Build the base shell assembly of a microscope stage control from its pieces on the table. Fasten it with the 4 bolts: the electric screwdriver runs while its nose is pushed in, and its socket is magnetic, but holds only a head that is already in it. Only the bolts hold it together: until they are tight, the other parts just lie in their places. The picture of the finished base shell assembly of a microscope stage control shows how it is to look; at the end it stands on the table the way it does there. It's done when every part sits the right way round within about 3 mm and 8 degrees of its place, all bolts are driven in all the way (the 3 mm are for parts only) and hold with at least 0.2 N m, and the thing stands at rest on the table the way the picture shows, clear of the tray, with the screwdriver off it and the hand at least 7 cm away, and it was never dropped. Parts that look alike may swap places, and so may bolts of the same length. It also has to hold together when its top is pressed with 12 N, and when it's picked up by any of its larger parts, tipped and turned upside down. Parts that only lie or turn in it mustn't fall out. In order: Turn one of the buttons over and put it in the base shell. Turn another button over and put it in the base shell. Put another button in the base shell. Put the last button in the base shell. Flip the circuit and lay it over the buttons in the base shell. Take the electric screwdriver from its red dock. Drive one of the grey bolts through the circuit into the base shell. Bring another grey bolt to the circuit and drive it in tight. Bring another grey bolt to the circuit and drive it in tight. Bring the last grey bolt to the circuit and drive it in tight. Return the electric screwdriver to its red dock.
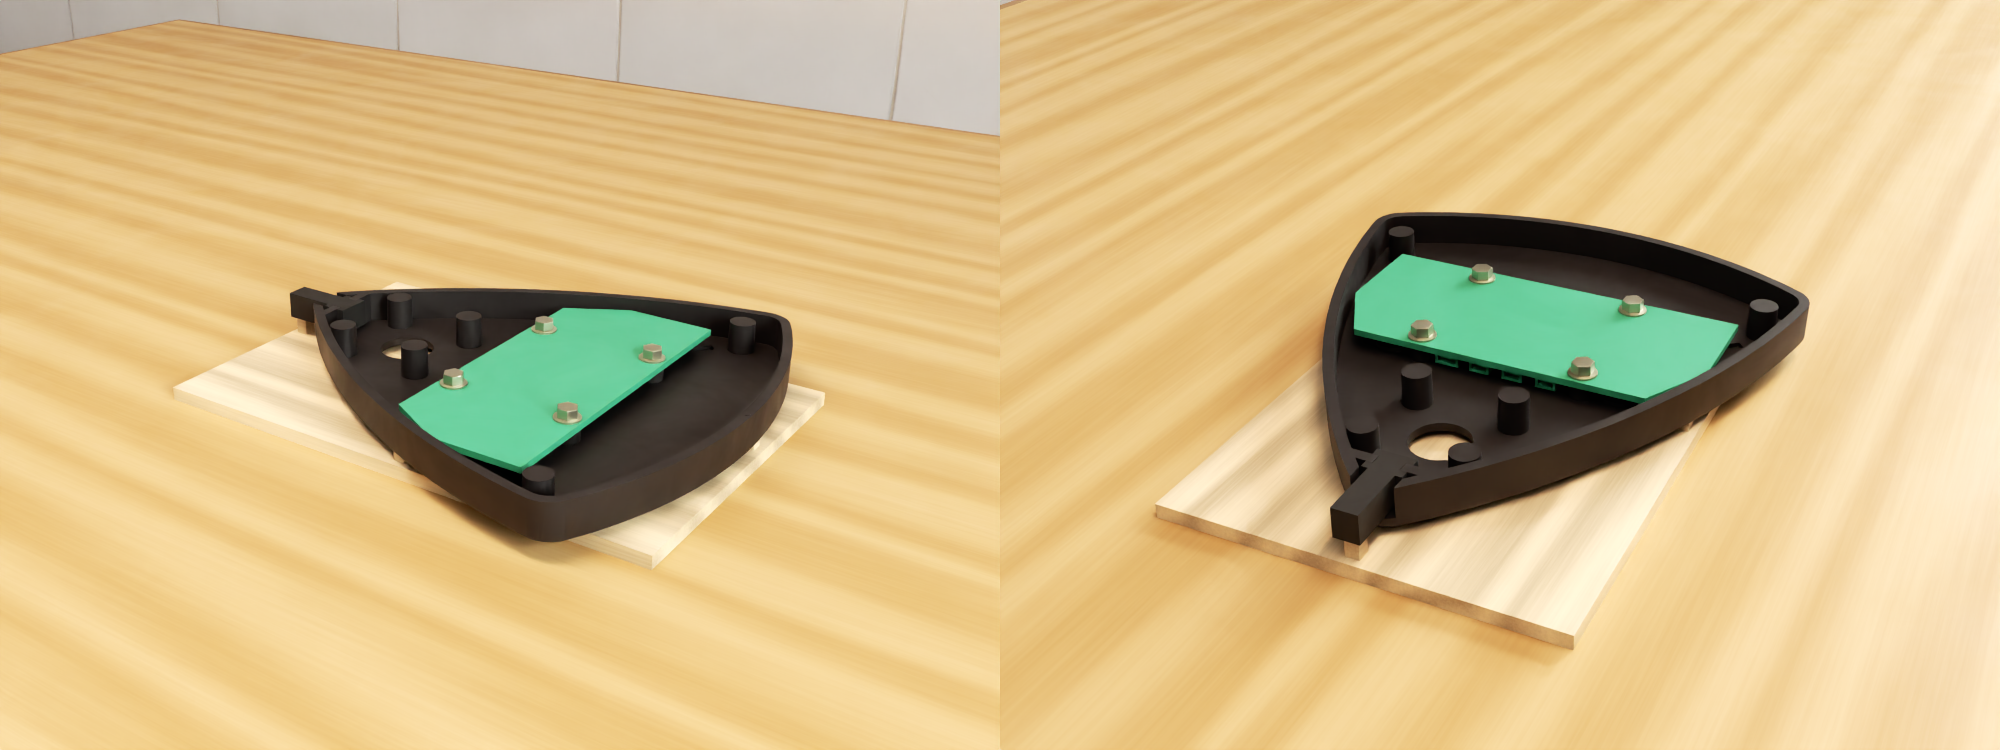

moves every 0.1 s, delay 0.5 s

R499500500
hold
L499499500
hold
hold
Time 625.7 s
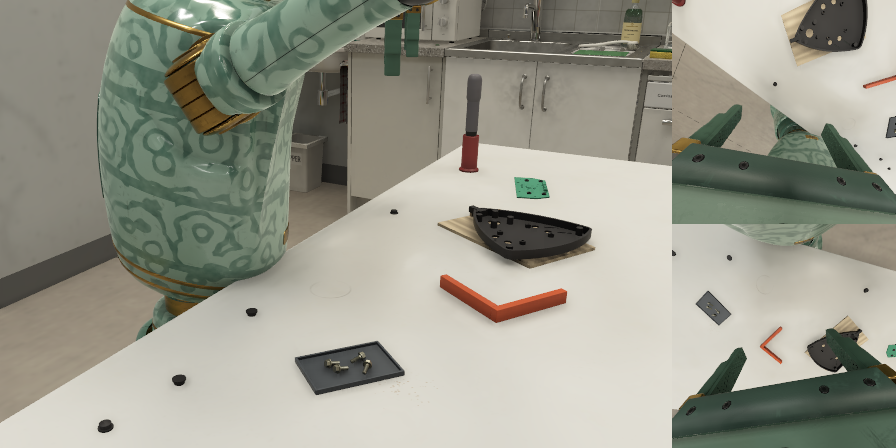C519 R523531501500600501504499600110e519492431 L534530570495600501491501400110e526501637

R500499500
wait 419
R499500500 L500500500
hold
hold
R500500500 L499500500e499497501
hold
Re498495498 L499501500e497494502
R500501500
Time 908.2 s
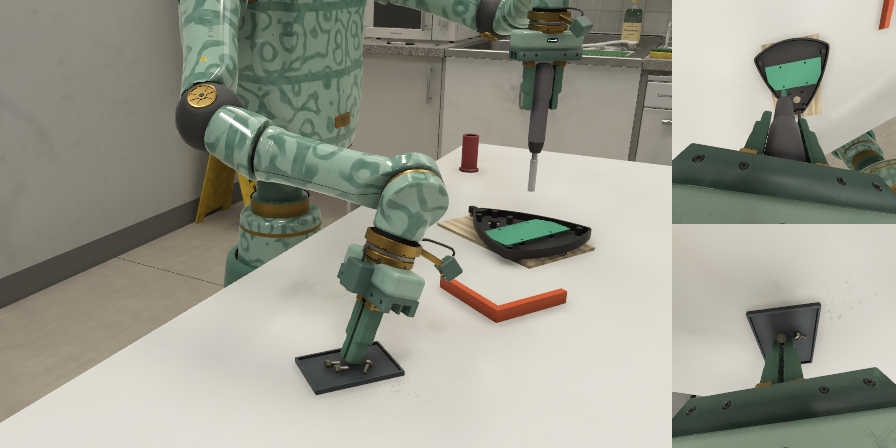C519 R503608433468593481549499413004e458541476 L589552550500600505401500489035e584518618

R524497530521470493500
R525499534523469494500
R526500537523469494500
R527500539523470495500
R526500540524472496500
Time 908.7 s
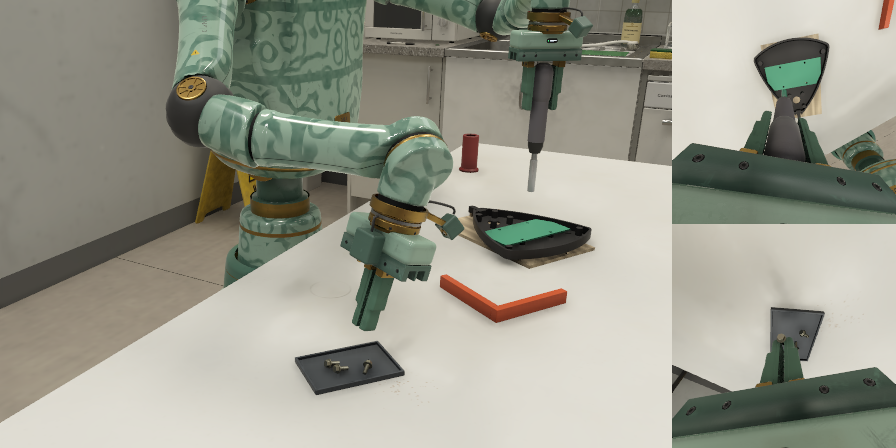C519 R508600439476597490568509427004e457539474 L589552550500600505401500489035e584518618

R527498541523475497500
R529497543522477498500e543502516
R530497545521481499500
R531498546519486500500
R530499545517492501500
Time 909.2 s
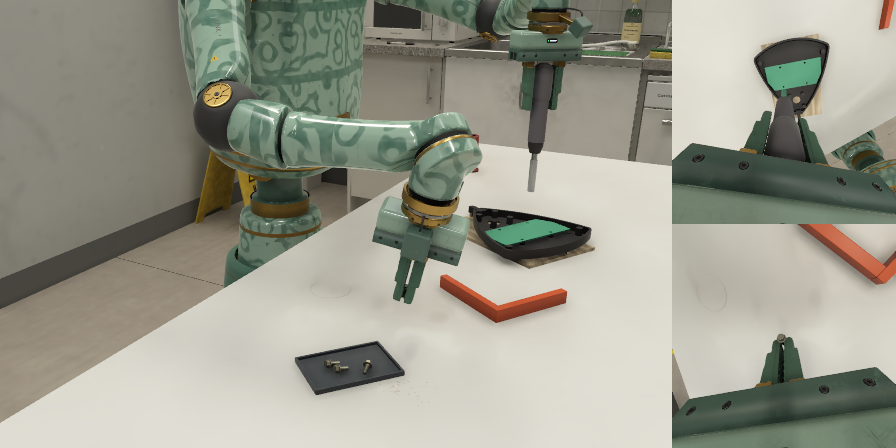C519 R525601461483595525598520490004e468541477 L589552550500600505401501489035e584518618

R530499545515498501500
R531499545513503500500
R531499545512507500500
R531499545510511499500
R532499545508515499500
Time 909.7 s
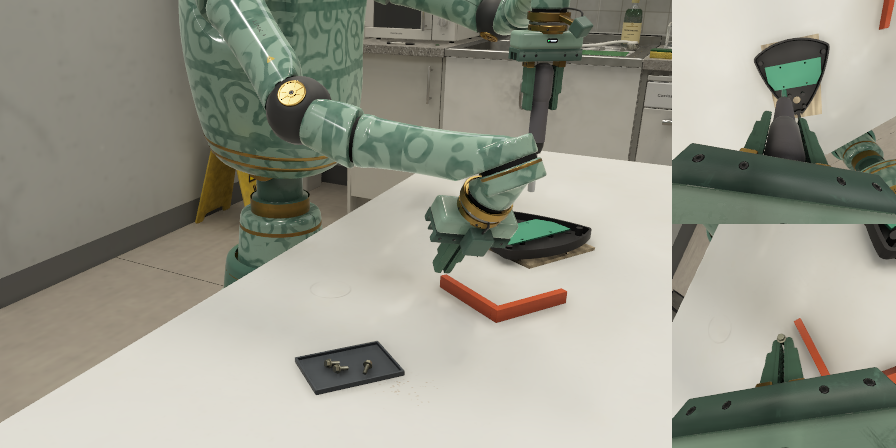C519 R542601486473580553595514527004e493540487 L589552550500600505401501489035e584518618

R532500545508519498500
R533500545507522497500
R534499543505525496500
R535498543503527495500e474534517
R534497540502527493500
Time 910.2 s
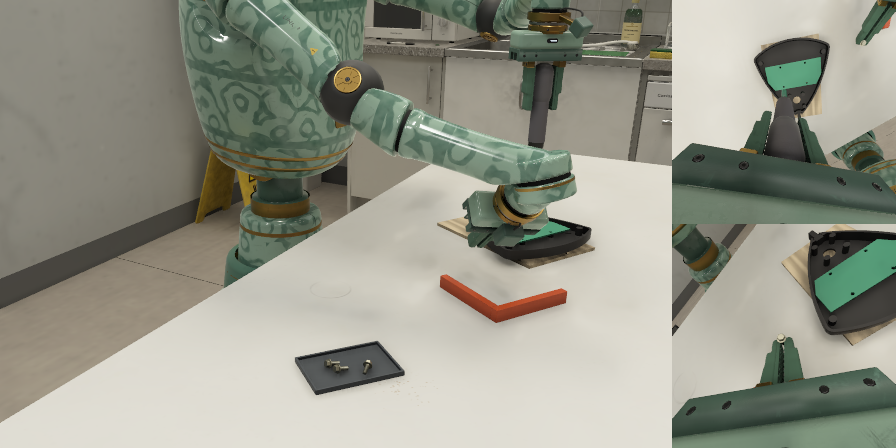C519 R560600511483567572598509515004e507537499 L589552550500600505401500489035e584518618

R533497537501526493500
R528500532500520495500 L499498500
R521504527500513496500
R513506519500508497500
R506506511
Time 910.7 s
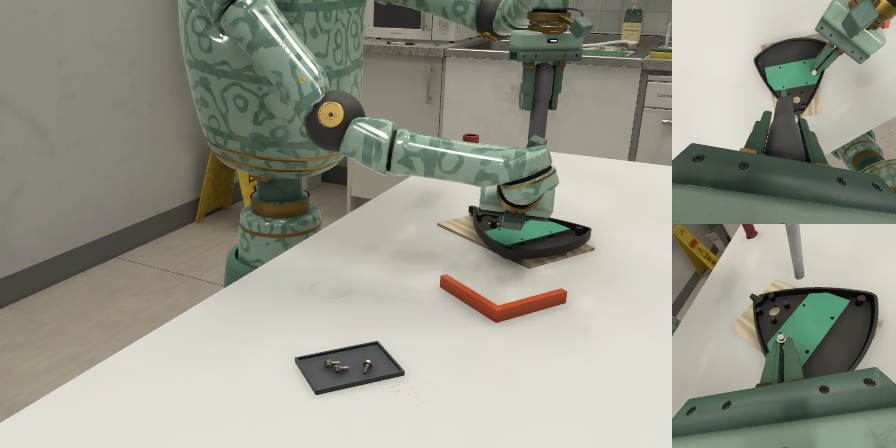C519 R577600533517561577597504476004e500549506 L589552550500600505401500489035e584518618

R501504505
hold
hold
hold
hold
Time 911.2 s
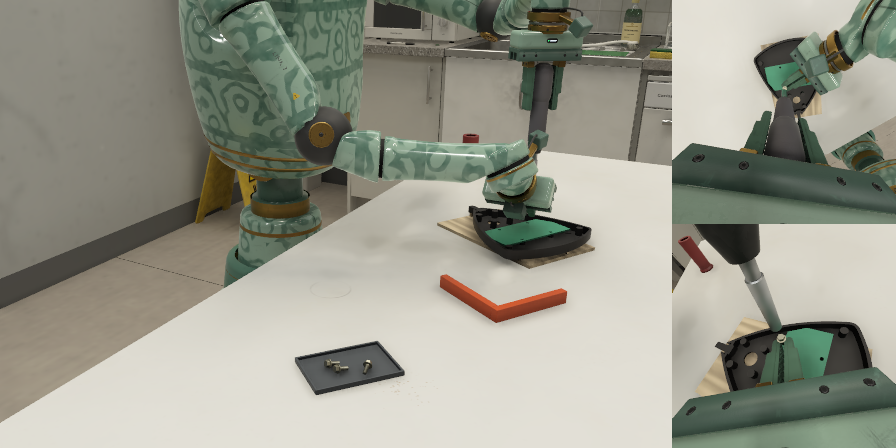C519 R589602547541558570587497451004e495557517 L589552550500600505401500489035e584518618

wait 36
L499499500
L499501501
L500504501
L500507501
L499508501
L499507501
L500504501
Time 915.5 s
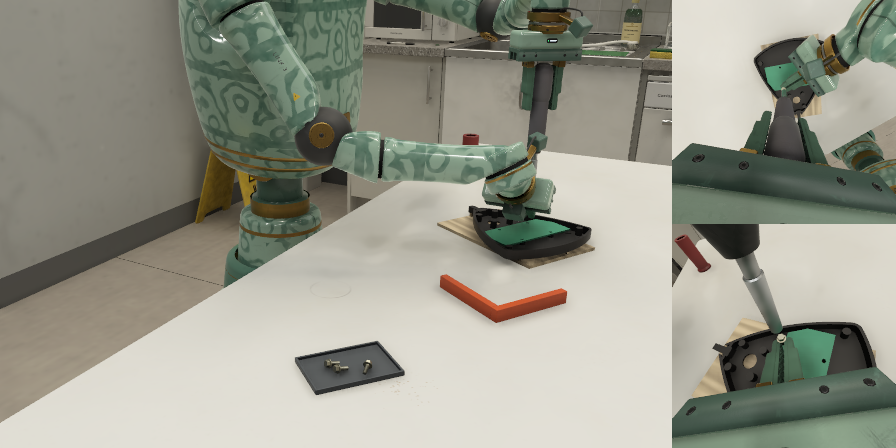C519 R590603548541558570587497451004e495557518 L589552550500600505401500489035e584518618

hold
R500499500
hold
hold
hold
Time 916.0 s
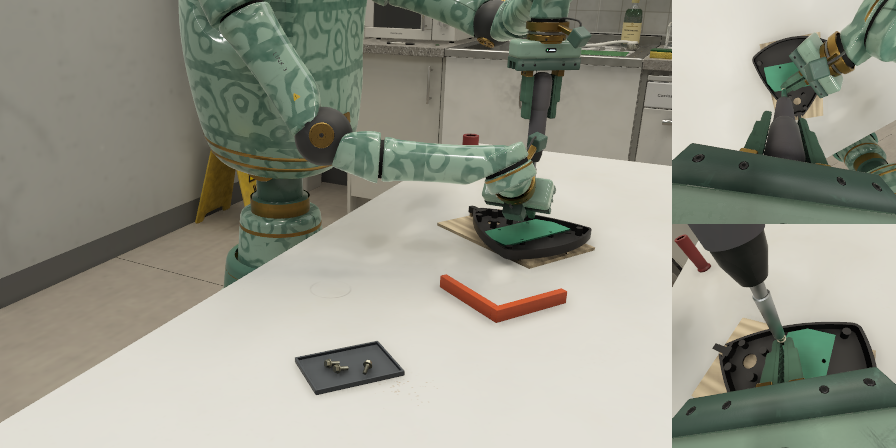C519 R589603548541558570587497451004e495557517 L589556550500600505401501489035e583521618

L499499500
L499501500
L499501500
L500501500
L500501500500492500500
L499500500500482500500
L499500501500477500500e501498502
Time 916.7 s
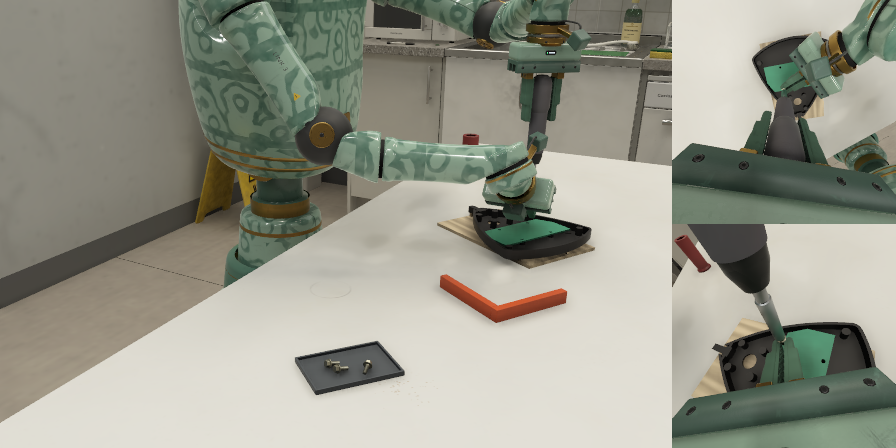C519 R590603548541558570587497451004e496557517 L589557550500600505401500489035e583522618

L499500501500475500500
L499500501500475500500
L499501500500475500500
L499500500501475500500
L499500500501475500500
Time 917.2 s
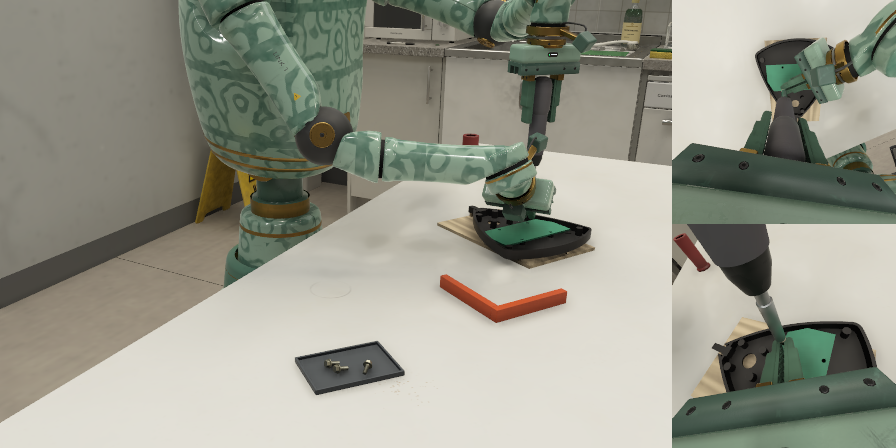C519 R590603548541559570587497451004e496557518 L589558550499600505404500472035e583521619

L499500501500475500500e501497501
L500500501500475500500
L500501501501475500500
L499501501501475500500
L499501501500483500500
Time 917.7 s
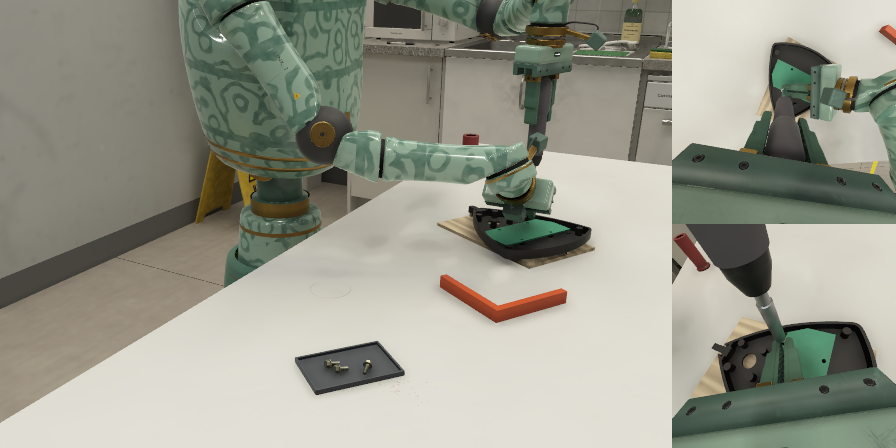C519 R590603548541559570587497451004e496557518 L588558550497600504428500431035e584518620

L499501501500494500500
L499501500500499500500
hold
hold
hold
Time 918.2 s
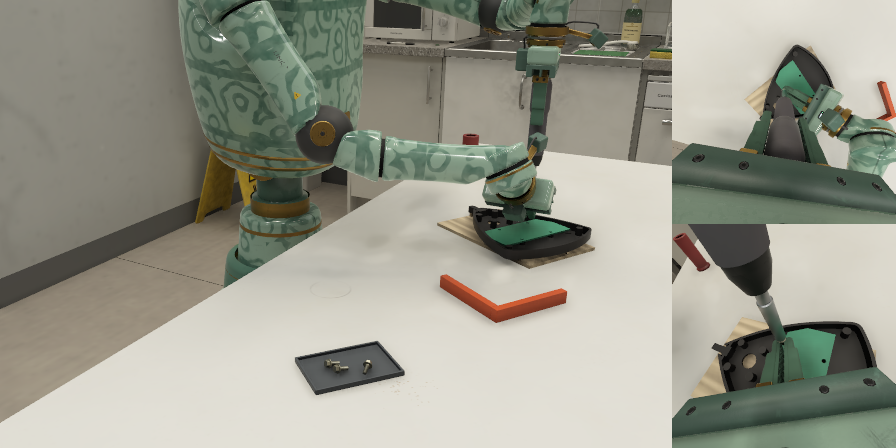C519 R590603548541559570587497451004e496556518 L588558549495600502468500405035e586515621

hold
hold
L499499500
L499497500
L499496500
L499495500
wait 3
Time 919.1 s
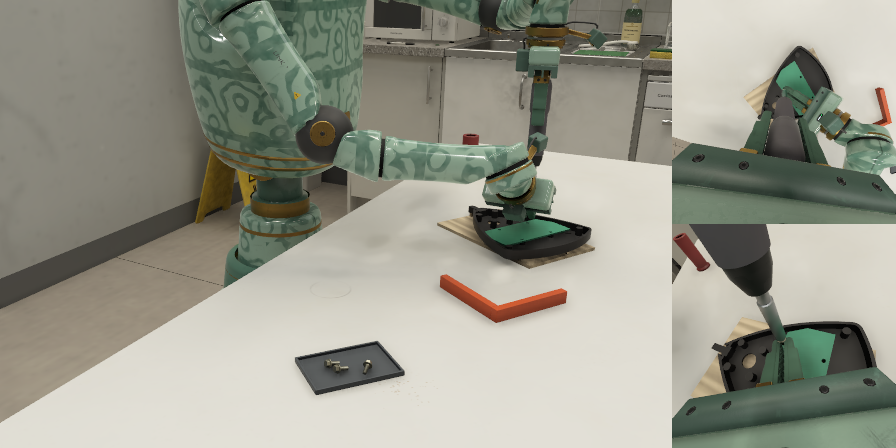C519 R590603548541559570587497451004e496556518 L588558549496600502470500405035e586514620

hold
hold
hold
hold
hold
hold
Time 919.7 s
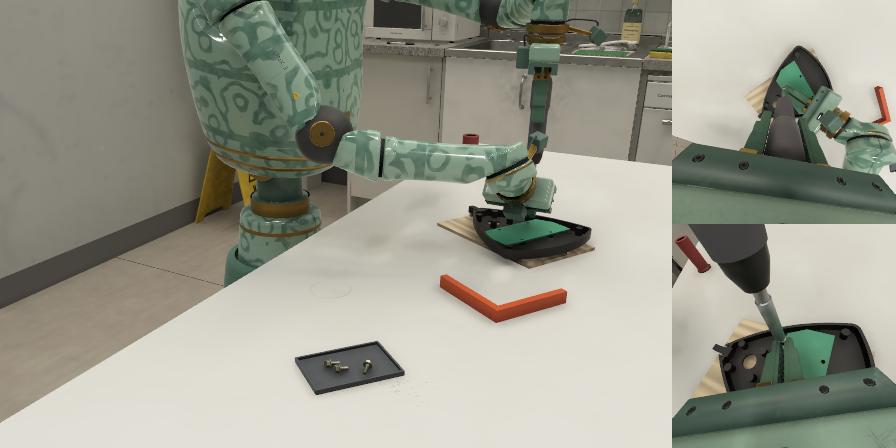C519 R590602548542558570587497451004e496556518 L588557549495600502469500405035e586514620

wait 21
L500499501
L500500501
L500501500
L499500500500506500500
L499499500500517500500
L499499501500524500500e497509498
L499499501500525500500
L499499501500525500500
L499499500500525500500
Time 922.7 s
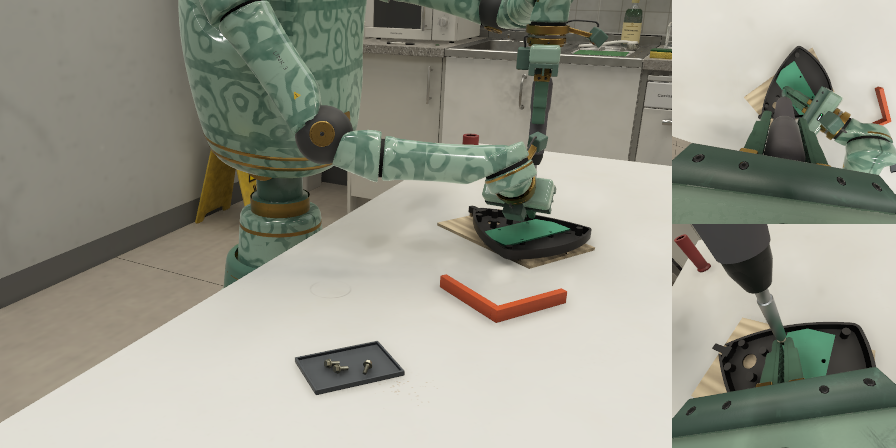C519 R590603548541558570587497451004e496556518 L588557549495600502466500406035e586514620

L499499500500525500500
L499499500500524500500
L499499501500525500500
L499499501500525500500e496509498
L499499501500525500500
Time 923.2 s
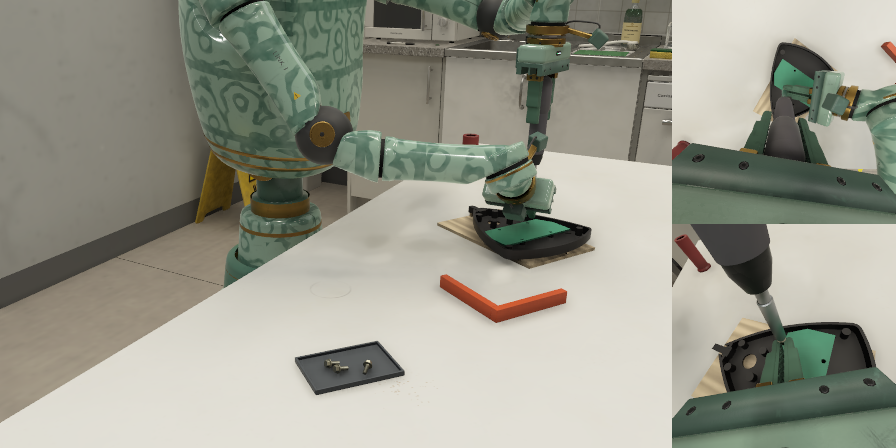C519 R590603548541558570587497451004e496557518 L588557550497600503427500432035e584518620

L499499500500525500500
L499500500501518500500
L500500500501508500500
hold
hold
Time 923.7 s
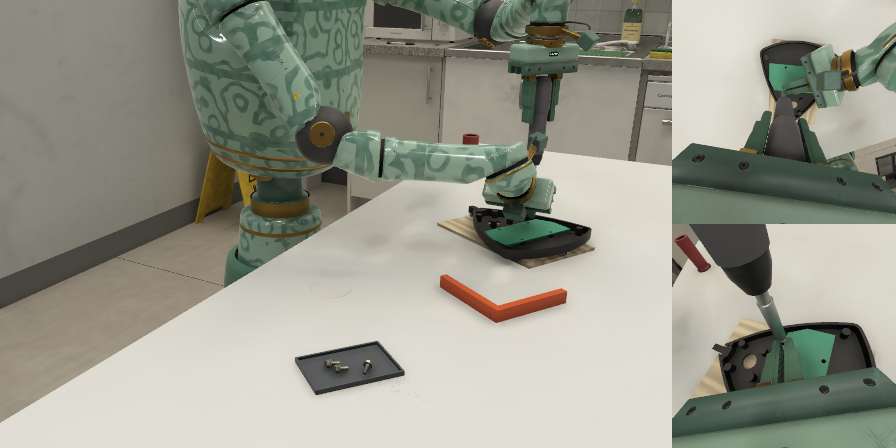C519 R590603548541558570587497451004e496557518 L589557550500600504404501473035e583522619

L499499501
hold
hold
hold
L500499500
L500500500
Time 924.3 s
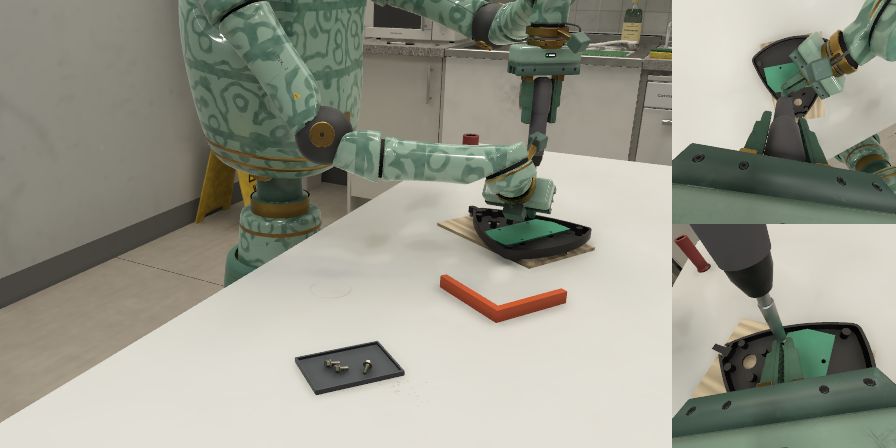C519 R590603548541558570587497451004e496557518 L589558550500600505401501490035e582523618

hold
hold
hold
hold
hold
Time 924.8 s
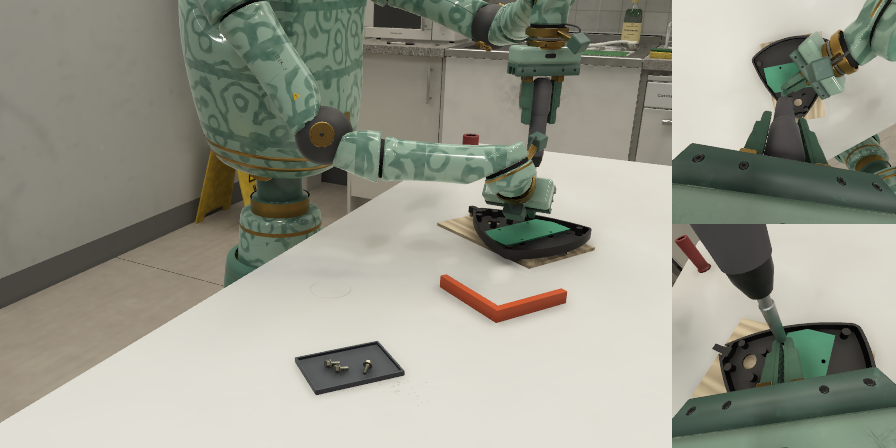C519 R590603548541558570587497451004e496557518 L589558550500600505401501490035e582523618

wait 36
R499499501500500500514
R499499501500500500509
R499500500
R499499499
R498497498
R496495495
R495493493500500500497
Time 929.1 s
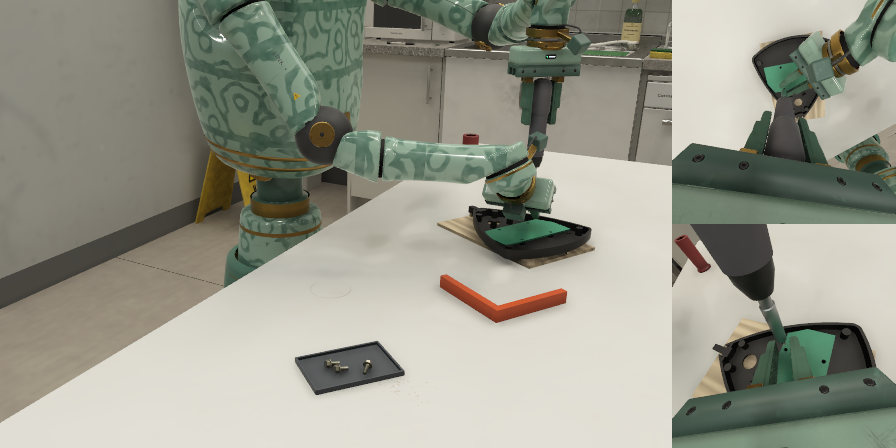C519 R590602548541558570587497451014e496557518 L590558550500600505401501490035e582523618

R495494490501500500507
R494497488502500499497
R492499481504499498500
R490500474505499497495
R490504474505500497500 L499500500
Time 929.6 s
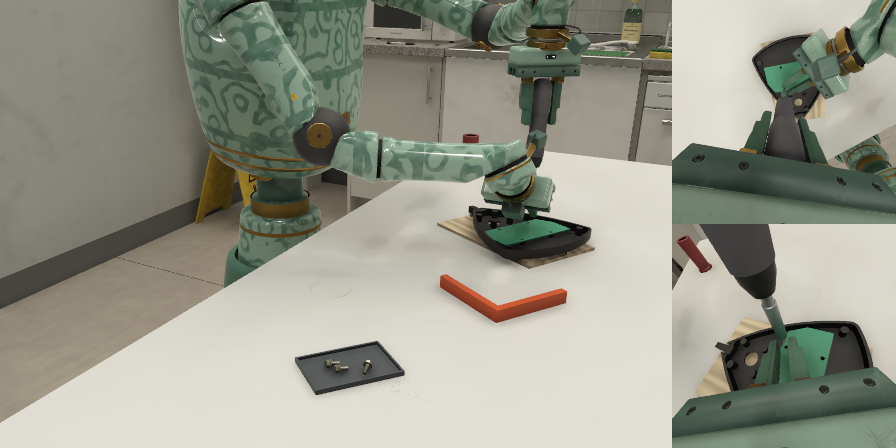C519 R589601546541559570587497451009e495557517 L589558550500600505401501490035e582523618

R492508480504500498500 L499501500
R496512489502500499500 L499504501
R500514498 L499507502
R501511502 L498506501
R500506502 L499503501
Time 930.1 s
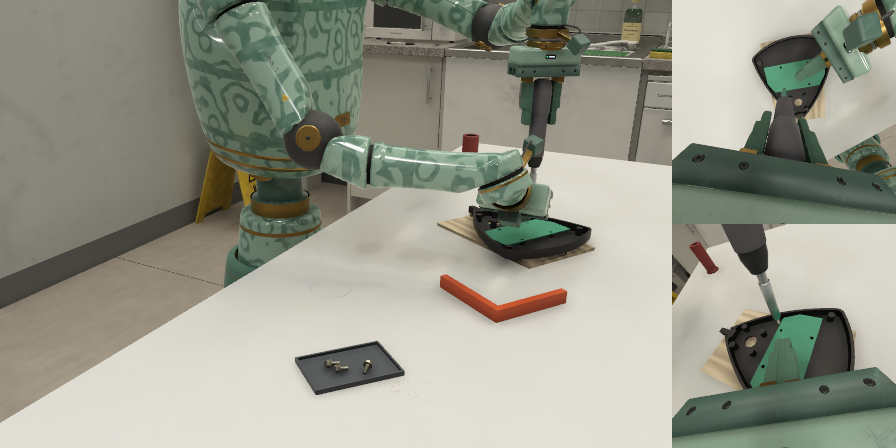C519 R584601535543552574587497451000e491557511 L589559550500600505401501490035e582523618

R499506502 L499501500
L500500500
hold
hold
R498506500499500501500 L500499500
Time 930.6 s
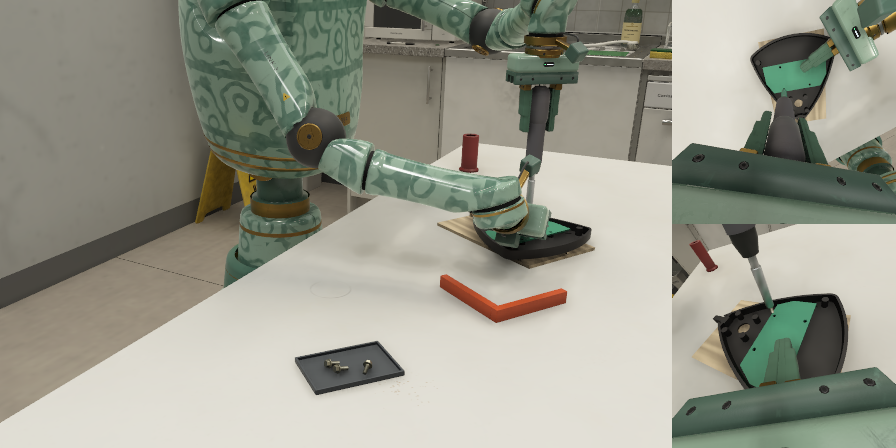C519 R584606533544549575587497451000e493556511 L589562551501600505401501490035e581525619

hold
hold
hold
R497506501
hold
hold
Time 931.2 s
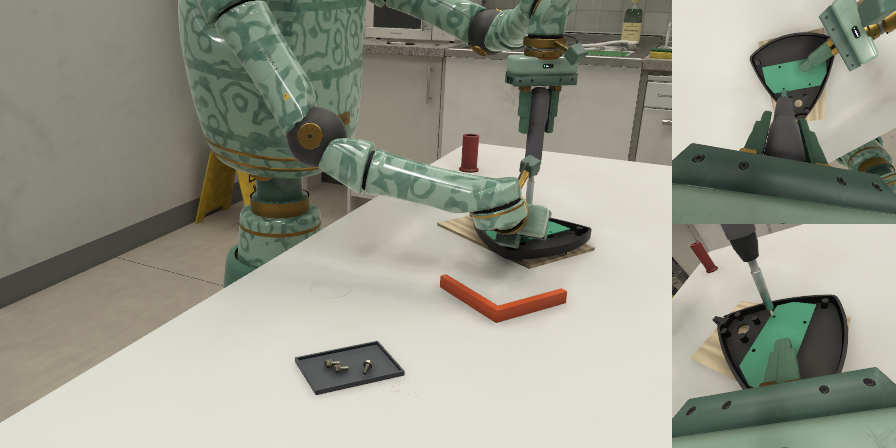C519 R584606533545548575587497451000e493556511 L589562551500600505401501490035e581526619

hold
hold
hold
hold
hold
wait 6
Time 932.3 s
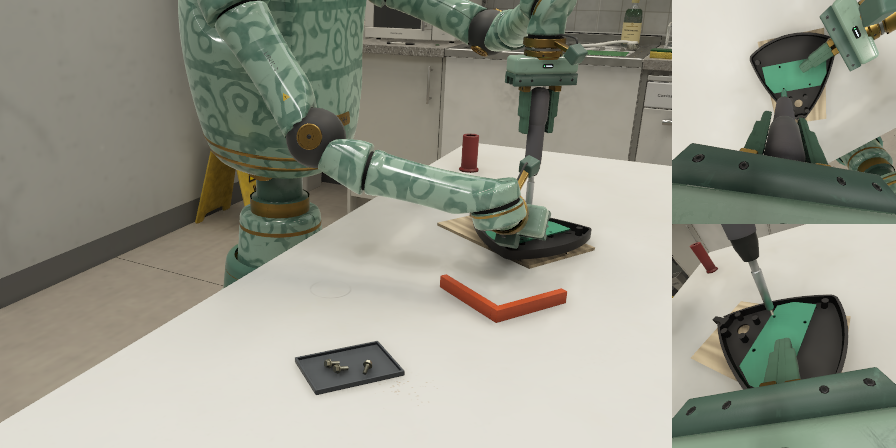C519 R584606533545548575587496450000e493556512 L589562551500600505401501490035e581526619

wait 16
L500501499
L501502499
L501502500
L500502500
L500502500
L500502499
L500501500500500501500
hold
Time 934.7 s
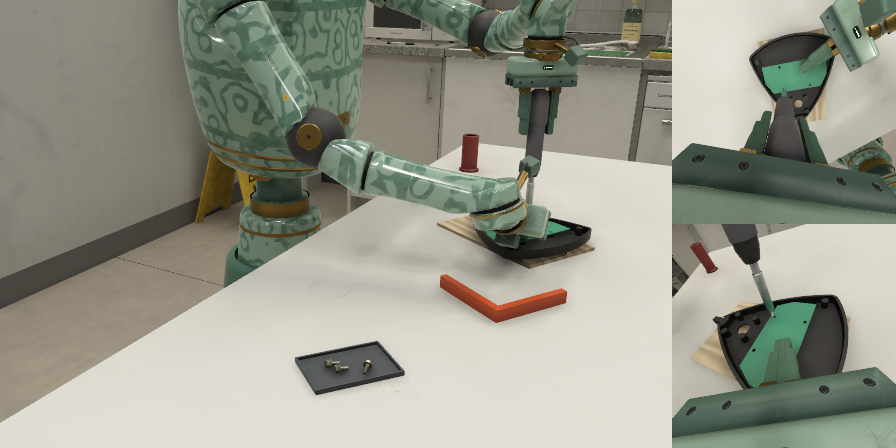C519 R584606533545548575587496450000e493556511 L589563550500600505401501490035e581526619

hold
hold
hold
L500500500
L500502500
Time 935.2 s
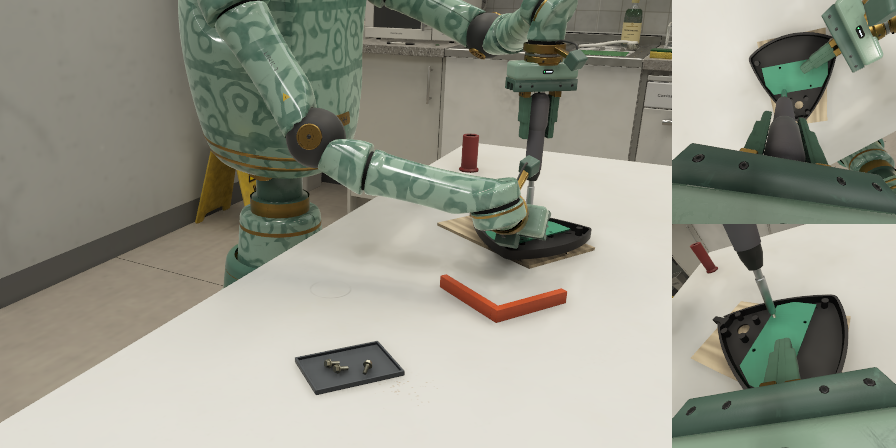C519 R584606533545548575587497450000e493556511 L589565550500600505401501489035e580527619

L500503499
L500504499
L499504500
L499504500
L499505500
L499505500e496508499
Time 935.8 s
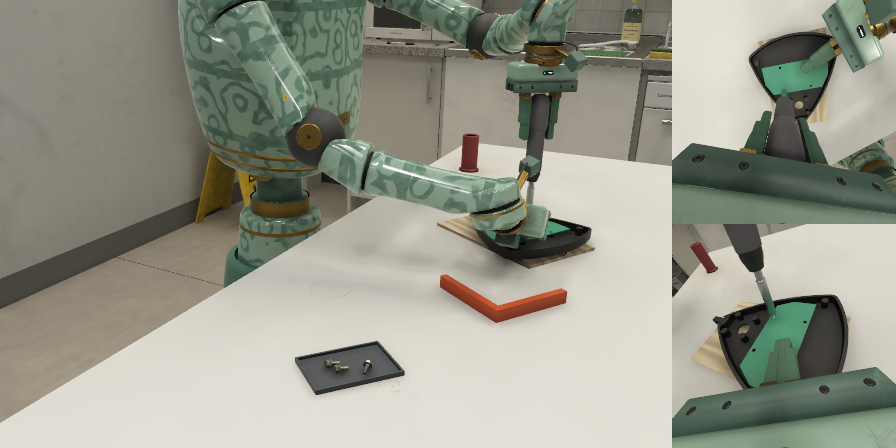C519 R584606533545548575587497450000e493556511 L589566550500600505401501489035e580528619

L499505500
hold
L500504499
hold
hold
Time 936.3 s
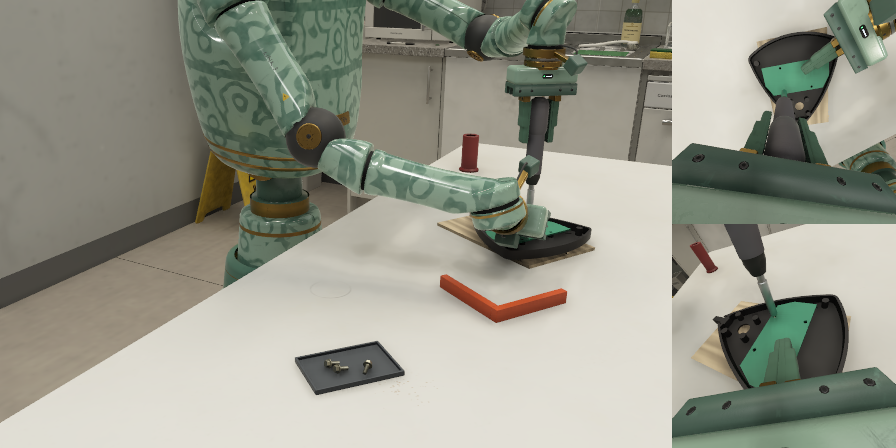C519 R584606533545548575587496450000e493556512 L589567550501600505401501489035e579528619

hold
L500504501
hold
hold
L499504500
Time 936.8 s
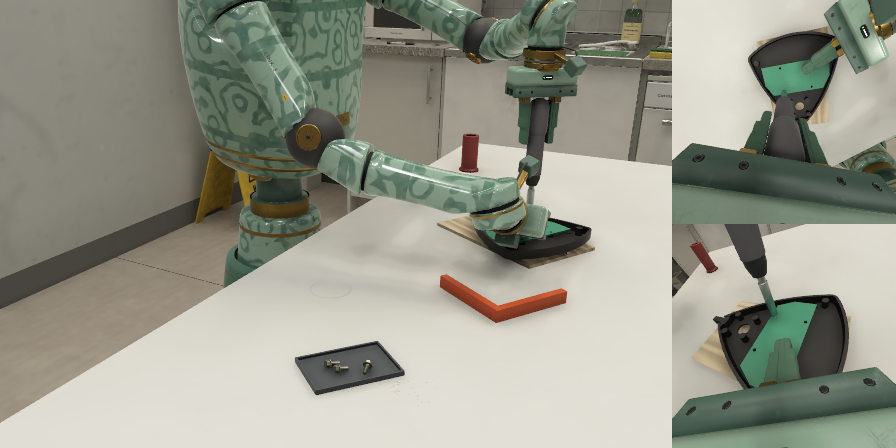C519 R584606533545548575587496450000e493557511 L589567550501600506401501490035e579530618

L499505500
hold
hold
hold
L500504499
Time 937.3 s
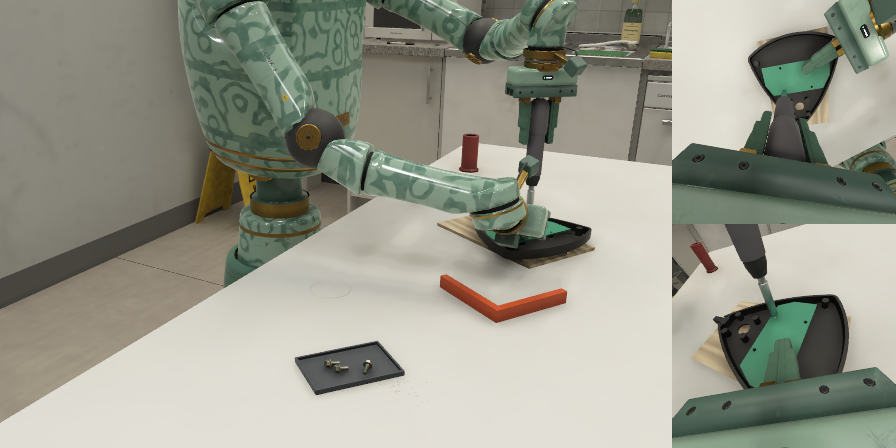C519 R584606533545548575587496450000e493557511 L589567550501600505401501489035e579530618

hold
L500504500
L499505500
hold
hold
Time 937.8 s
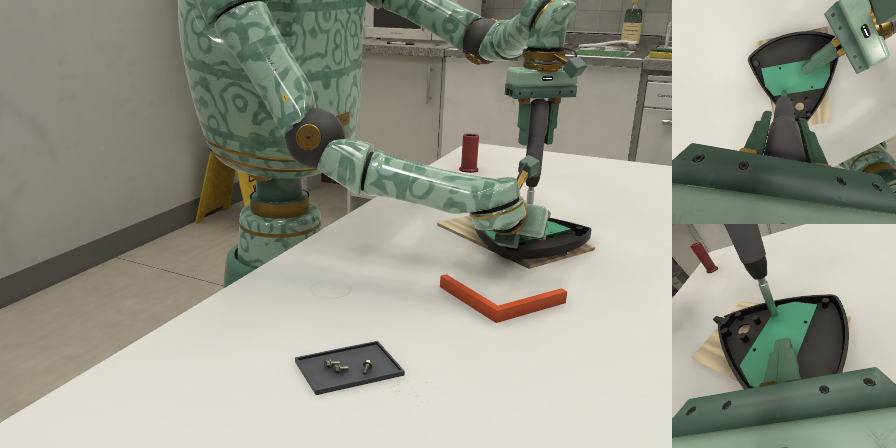C519 R584606533545548575587496450000e493557511 L589567550501600505401501489035e578530618

L500504500
hold
hold
hold
L500505500
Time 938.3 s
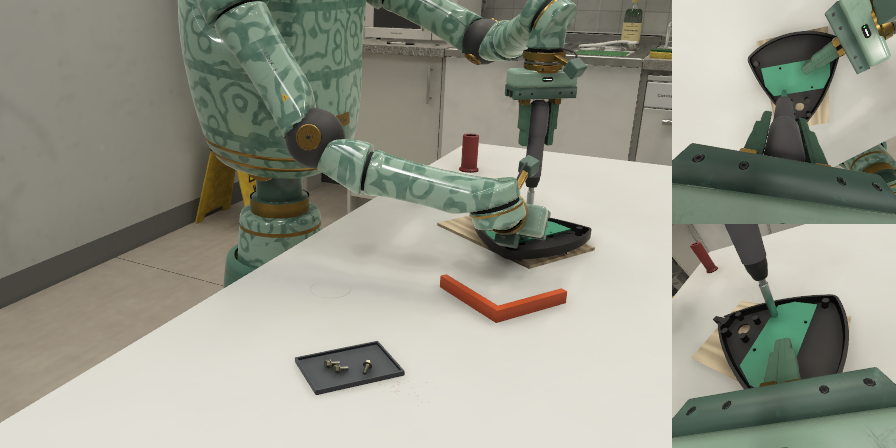C519 R584606533545548575587496450000e493557511 L589568550501600505401501489035e578530618

hold
hold
hold
hold
L499504500
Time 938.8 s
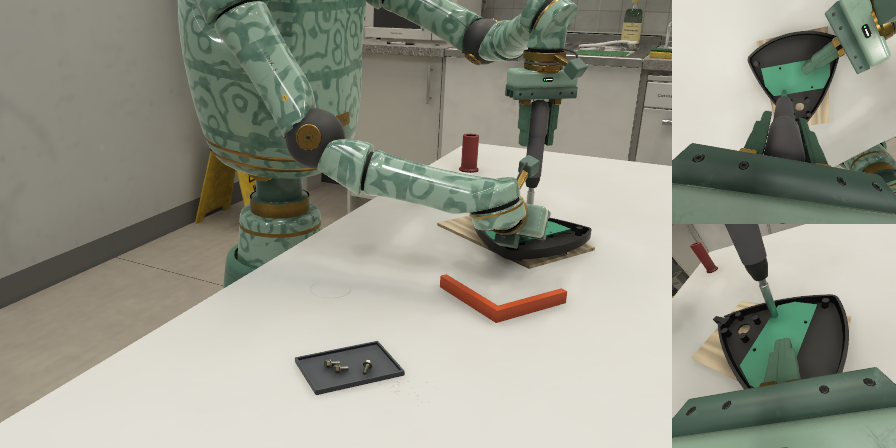C519 R584606533545548575587496450000e493557511 L589568550501600505401501490035e578530618

hold
hold
hold
hold
hold
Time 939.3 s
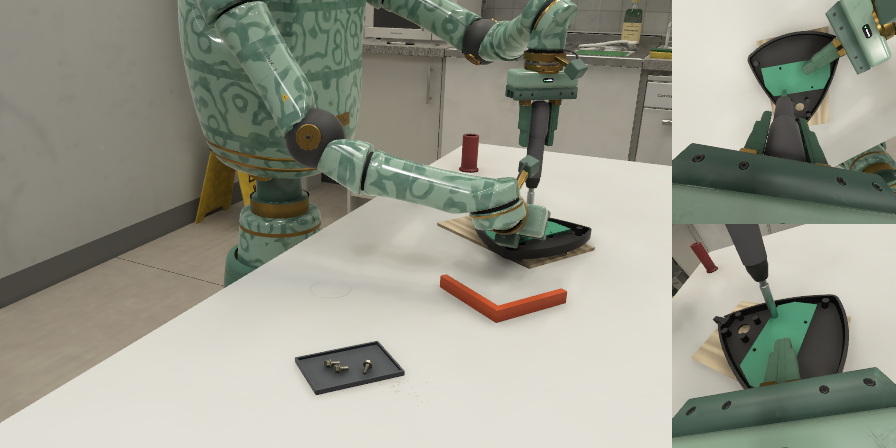C519 R584606533545548575587496450000e493557511 L589568550500600505401501489035e578530618

hold
hold
hold
hold
hold
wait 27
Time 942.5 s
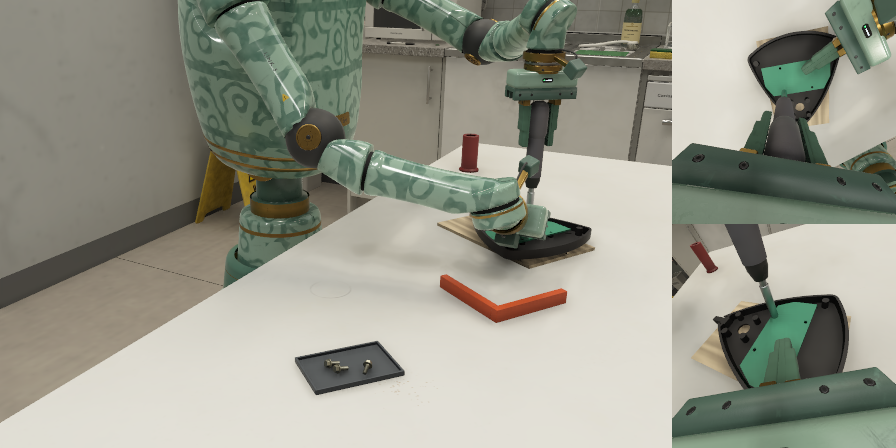C519 R584606533545548575587496450000e493557511 L589568550501600505401501489035e578530618

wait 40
L500502500
L500498500
L500493500
R498505500 L499488499
R497502500 L498482495
R496497499 L496481488
R495489495498500501500 L492481478
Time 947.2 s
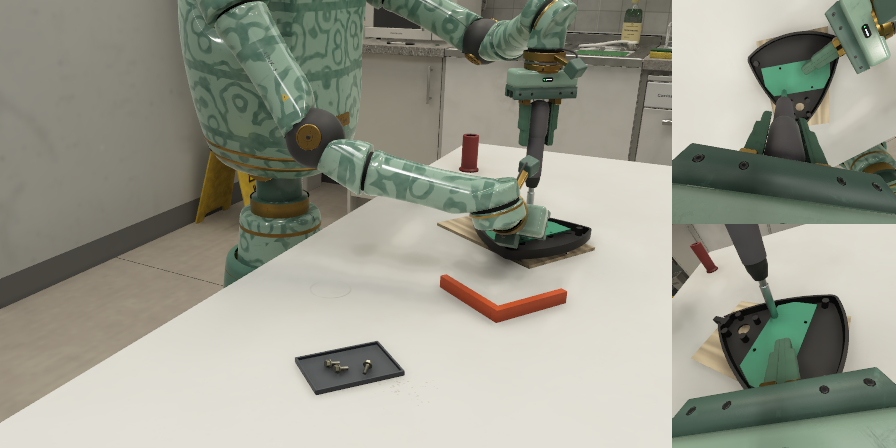C519 R584606533545548575587496450000e493557511 L589567550500600505401501489035e579530618

R492483489497500501514 L488482470
R484485480493499503507 L485481466
R478490472490499504500 L485483467
R474494464486499505505 L489487474e487491474
R471497459484499506507 L493492484
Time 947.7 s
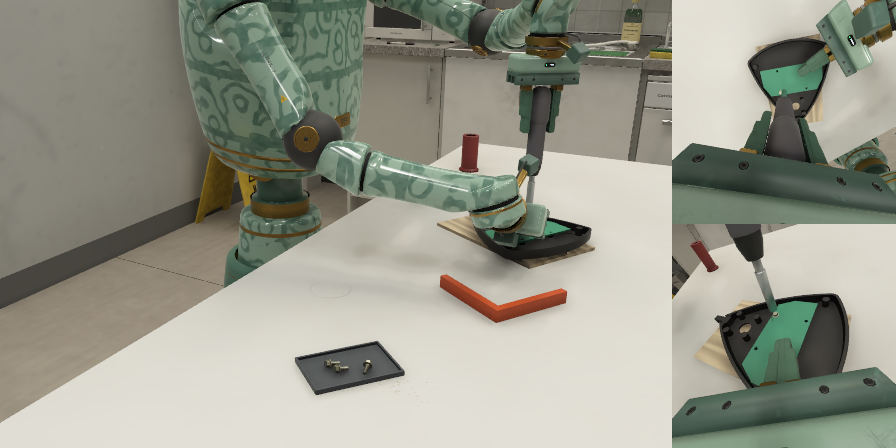C519 R583604532544550574587497451000e490557510 L588560545499600505401500489035e580523613

R469499456484499507500e479492476 L497496493
R468500454483499507504 L499497498
R467500454483498507500
R467500455483498508503
R467500454483498508500
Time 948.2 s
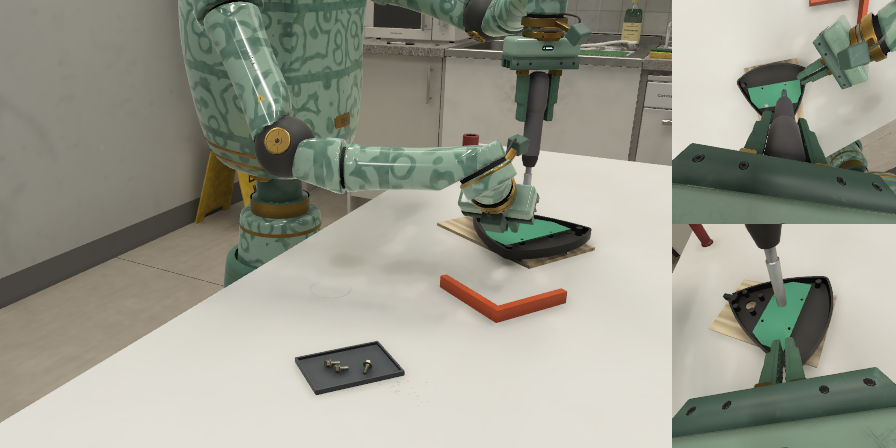C519 R572599517540566564588494452011e481557501 L581553530500600505401500490035e575517599

R466500454483498508500e482488483
R467500454484498508500
R467500454484498508500
R467499454483498508500
R467499454483499508505
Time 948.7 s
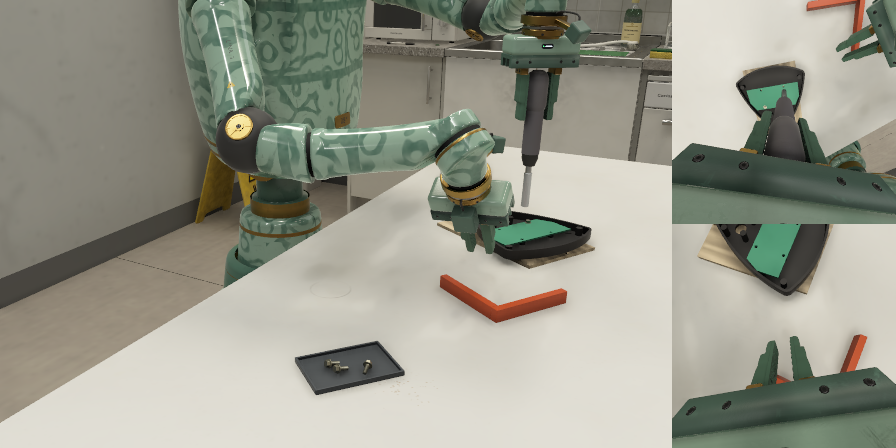C519 R553598489527589538590491457018e467550485 L581552529500600505401500489035e573516598

R466498454484498508500
R466497456484498508496e484490492
R467496455483498509500
R468497455484498509500
R468497455484499509500
